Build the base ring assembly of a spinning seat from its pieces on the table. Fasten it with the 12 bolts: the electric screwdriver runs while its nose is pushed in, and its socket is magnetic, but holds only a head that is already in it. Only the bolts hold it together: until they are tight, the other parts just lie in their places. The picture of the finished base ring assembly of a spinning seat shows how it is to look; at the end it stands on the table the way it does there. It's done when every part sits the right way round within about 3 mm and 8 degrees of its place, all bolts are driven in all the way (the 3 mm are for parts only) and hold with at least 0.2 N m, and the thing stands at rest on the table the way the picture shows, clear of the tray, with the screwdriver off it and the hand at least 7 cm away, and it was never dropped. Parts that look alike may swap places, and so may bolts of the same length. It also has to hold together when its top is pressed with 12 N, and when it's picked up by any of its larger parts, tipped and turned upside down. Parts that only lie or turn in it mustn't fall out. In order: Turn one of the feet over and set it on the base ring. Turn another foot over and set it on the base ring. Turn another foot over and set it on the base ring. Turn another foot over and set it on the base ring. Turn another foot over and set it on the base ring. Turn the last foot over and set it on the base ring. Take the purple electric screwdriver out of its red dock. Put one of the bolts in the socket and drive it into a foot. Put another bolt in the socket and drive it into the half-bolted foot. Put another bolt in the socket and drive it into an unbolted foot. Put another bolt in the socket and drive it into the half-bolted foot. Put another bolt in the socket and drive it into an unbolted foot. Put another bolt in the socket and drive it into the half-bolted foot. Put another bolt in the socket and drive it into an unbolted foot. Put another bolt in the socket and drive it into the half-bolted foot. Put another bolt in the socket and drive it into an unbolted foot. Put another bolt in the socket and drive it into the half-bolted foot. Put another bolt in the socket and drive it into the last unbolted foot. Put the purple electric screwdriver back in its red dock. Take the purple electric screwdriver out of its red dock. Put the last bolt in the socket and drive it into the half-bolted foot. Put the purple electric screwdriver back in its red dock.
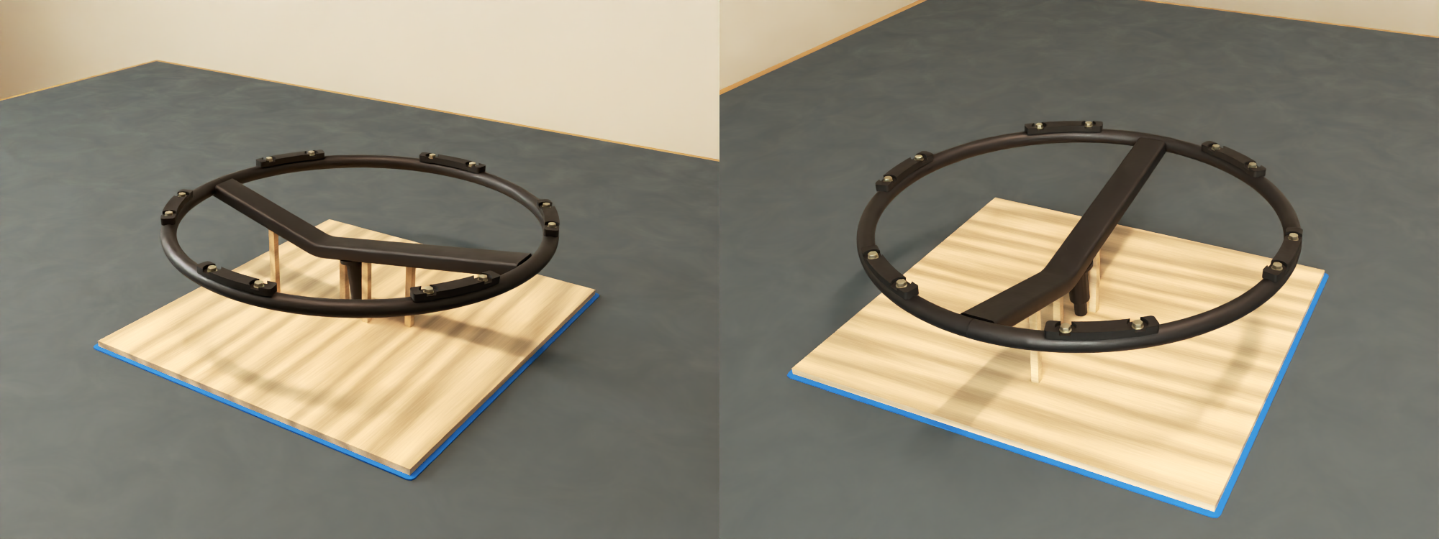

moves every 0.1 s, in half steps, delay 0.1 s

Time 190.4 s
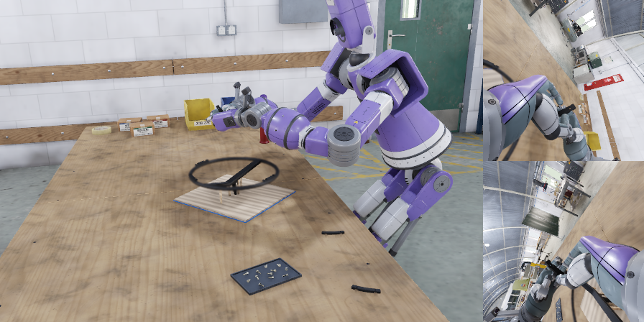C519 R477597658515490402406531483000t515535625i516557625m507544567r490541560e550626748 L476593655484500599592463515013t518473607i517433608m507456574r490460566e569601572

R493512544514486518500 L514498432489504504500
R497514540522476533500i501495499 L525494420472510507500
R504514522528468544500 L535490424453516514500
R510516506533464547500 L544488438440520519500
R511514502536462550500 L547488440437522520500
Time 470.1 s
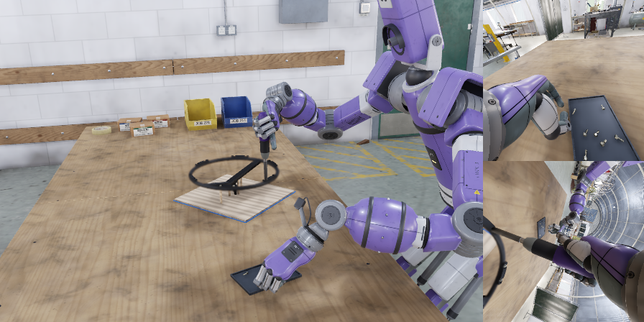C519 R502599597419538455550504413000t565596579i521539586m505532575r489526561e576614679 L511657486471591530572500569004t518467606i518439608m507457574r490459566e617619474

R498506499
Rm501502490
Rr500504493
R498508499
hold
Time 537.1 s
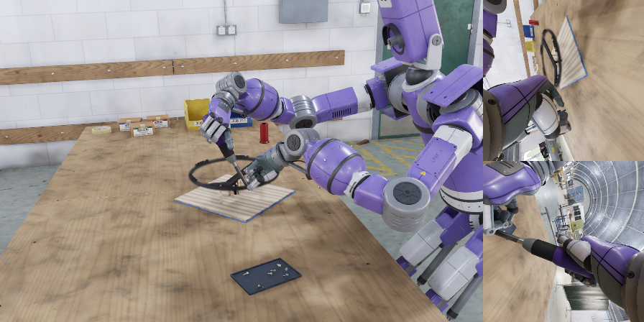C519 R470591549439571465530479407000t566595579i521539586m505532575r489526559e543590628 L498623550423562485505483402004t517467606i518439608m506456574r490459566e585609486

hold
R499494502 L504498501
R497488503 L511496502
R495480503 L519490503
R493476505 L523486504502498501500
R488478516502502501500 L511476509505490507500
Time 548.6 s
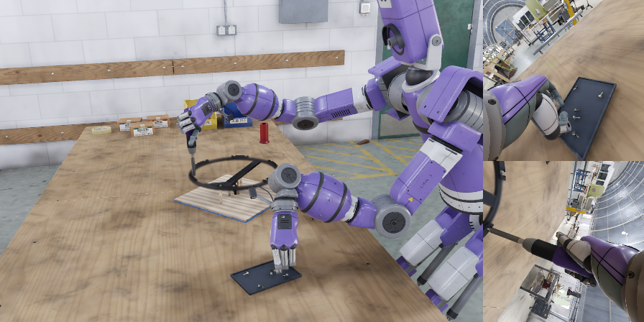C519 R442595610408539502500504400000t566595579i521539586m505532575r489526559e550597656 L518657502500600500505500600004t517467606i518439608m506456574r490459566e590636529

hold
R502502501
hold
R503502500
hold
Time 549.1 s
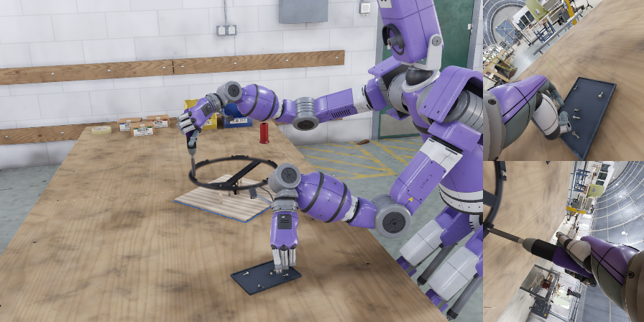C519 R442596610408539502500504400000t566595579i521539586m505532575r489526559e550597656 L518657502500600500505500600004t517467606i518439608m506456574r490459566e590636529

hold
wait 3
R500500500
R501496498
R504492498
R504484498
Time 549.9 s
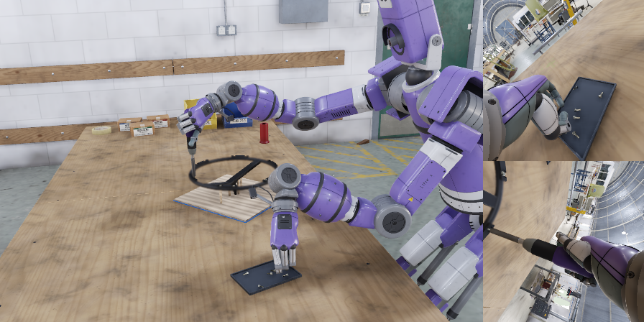C519 R442596610408539502500505400000t566595579i521539586m505532575r489526559e550597656 L518657502500600500505500600004t517467606i518439608m506456574r490459566e590636529

R503478500
R500480500
hold
hold
hold
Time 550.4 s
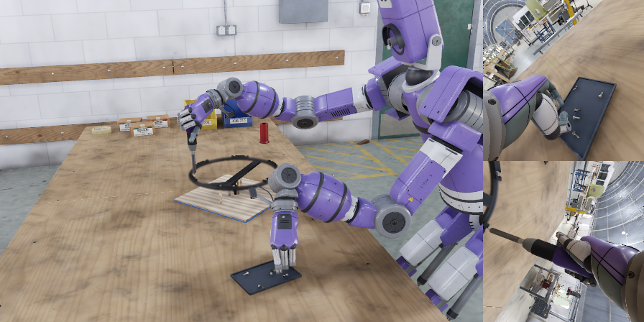C519 R443593610408539502500504400000t566595579i521540586m505532575r489526559e550596656 L518657502500600500505500600004t517467606i518439608m506456574r490459566e590636529

hold
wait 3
R501504498
R501514498
R501516498
R500508500
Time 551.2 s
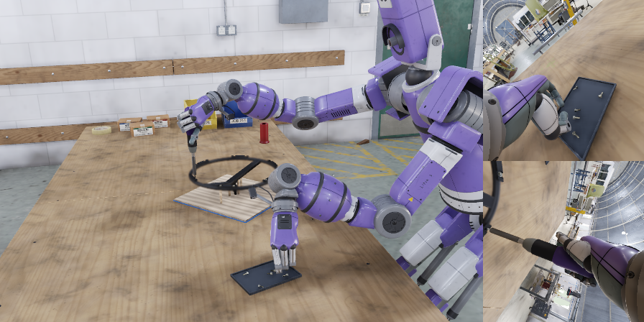C519 R443595610408539502500504400000t566595579i521540586m505532575r489526559e550597656 L518657502500600500505500600004t517467606i518439608m506456574r490459566e590636529

R502502501
R502502501
R502502501
R500502500
R500502500
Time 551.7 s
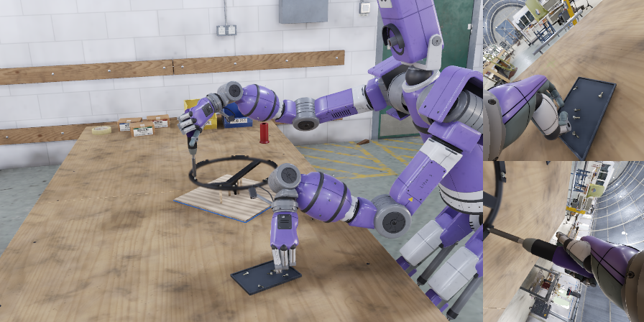C519 R443596610408539502500504400000t566595579i521539586m505532575r489526559e551597656 L518657502500600500505500600004t517467606i518439608m506456574r490459566e590636529

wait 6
R500500500
R501496498
R503494500
hold
R500494500
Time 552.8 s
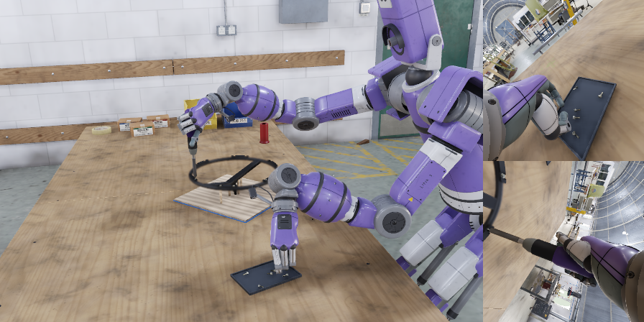C519 R443596610408539502500505400000t566595579i521540586m505532575r489526559e551597656 L518657502500600500505500600004t517467606i518439608m506456574r490459566e590636529

R497496500
hold
R499498502
R500500500
R500502500
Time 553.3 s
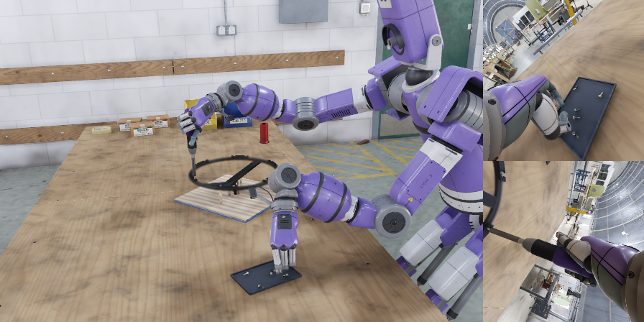C519 R442596610408539502500504400000t566595579i521540586m505532575r489526559e550597656 L518657502500600500505500600004t517467606i518439608m506456574r490459566e590636529

R502504501
hold
hold
hold
hold
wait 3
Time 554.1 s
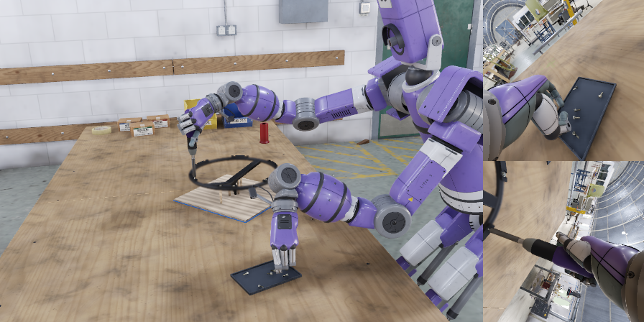C519 R442596610408539502500504400000t566595579i521540586m505532575r489526559e551598656 L518657502500600500505500600004t517467606i518439608m506456574r490459566e590636529

hold
R500500500
R499502502
R499504502
hold
R500502500
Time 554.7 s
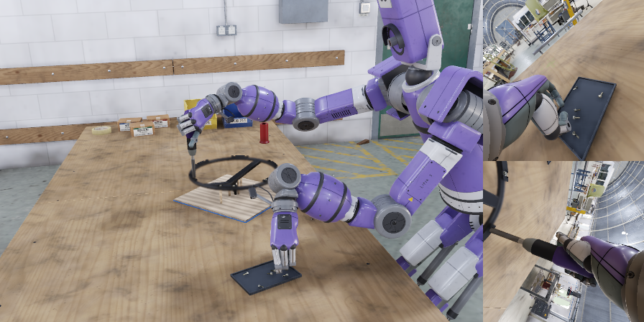C519 R442597610408539502500504400000t566595579i521540586m505532575r489526559e551598656 L518657502500600500505500600004t517467606i518439608m506456574r490459566e590636529

R500502500
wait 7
R500502500
R498506499
R498510499
R497512500
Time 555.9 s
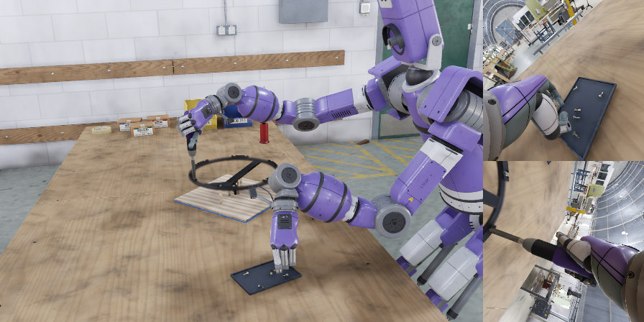C519 R442598610408539502500504400000t566596579i521539586m505532575r489526559e551598656 L518657502500600500505500600004t517467606i518439608m506456574r490459566e590636529

R497512500
hold
R498510499
hold
hold
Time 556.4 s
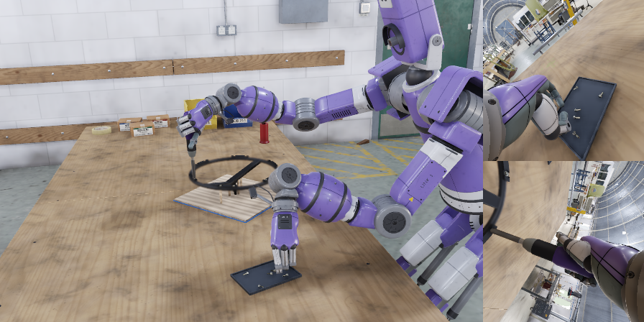C519 R442598610408540502500504400000t566596579i521539586m505532575r489526559e550598655 L518657502500600500505500600004t517467606i518439608m506456574r490459566e590636529

hold
R498510499
hold
hold
hold
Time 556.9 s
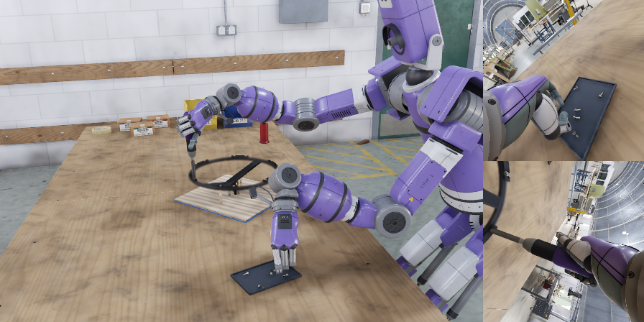C519 R442598610408540502500504400000t566596579i521539586m505532575r489526559e550598655 L518657502500600500505500600004t517467606i518439608m506456574r490459566e590636529

hold
hold
hold
hold
hold
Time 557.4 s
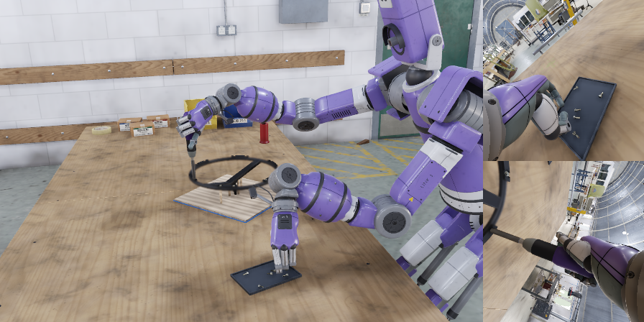C519 R442598610408540502500504400000t566596579i521539586m505532575r489526559e550598655 L518657502500600500505500600004t517467606i518439608m506456574r490459566e590636529

hold
hold
R498510499
R498512499
hold
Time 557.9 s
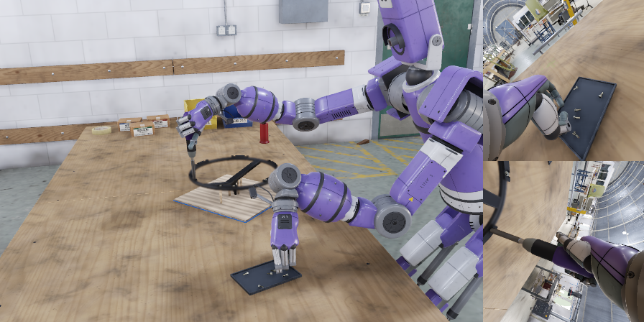C519 R442599610408540502500504400000t566596579i521539586m505532575r489526559e550598655 L518657502500600500505500600004t517467606i518439608m506456574r490459566e590636529

R499512502
hold
hold
hold
hold
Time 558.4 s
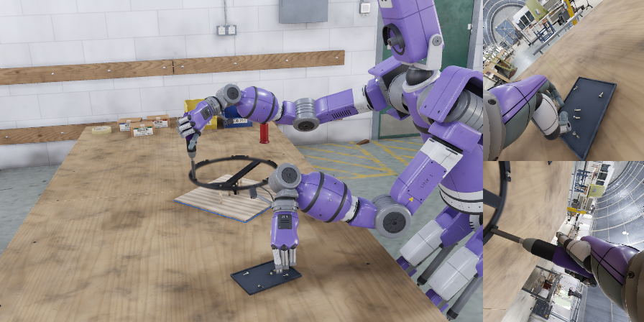C519 R442599610408540502500504400000t566596579i521539586m505532575r489526559e550598655 L518657502500600500505500600004t517467606i518439608m506456574r490459566e590636529

hold
hold
R497512500
hold
hold
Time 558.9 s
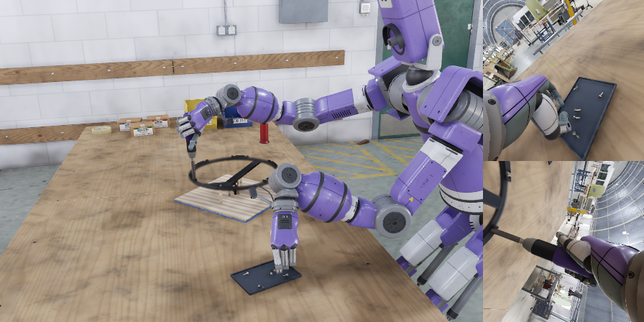C519 R441599610408540502500504400000t566596579i521539586m505532575r489526559e550598655 L518657502500600500505500600004t517467606i518439608m506456574r490459566e590636529

R500510500
hold
hold
hold
hold
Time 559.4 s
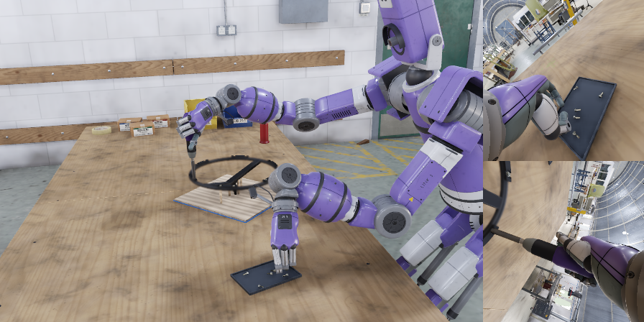C519 R442599610408540502500504400000t566596579i521539586m505532575r489526559e550598655 L518657502500600500505500600004t517467606i518439608m506456574r490459566e590636529

R497510500
hold
R498510499
hold
hold
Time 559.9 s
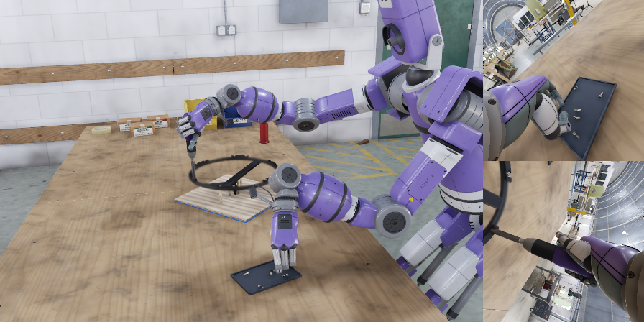C519 R442599610408540502500504400000t566595579i521540586m505532575r489526559e550598655 L518657502500600500505500600004t517467606i518439608m506456574r490459566e590636529

R499512502
hold
hold
R498512499
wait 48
R499508502 L493502502
R499504502 L485508502
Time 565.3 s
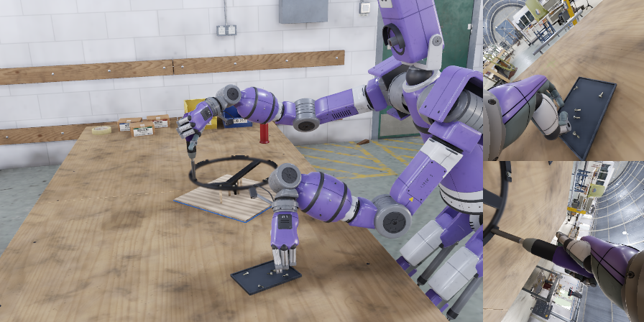C519 R442599610408540502500504400000t566596579i521540586m505532575r489526559e550598655 L518657502500600500505500600004t517467606i518439608m506456574r490459566e590636529

R499502502 L476512503
R498500499 L472516502
R498494499 L477516501500498500500
R499490502 L487516502
R499474502 L497514503500500500500
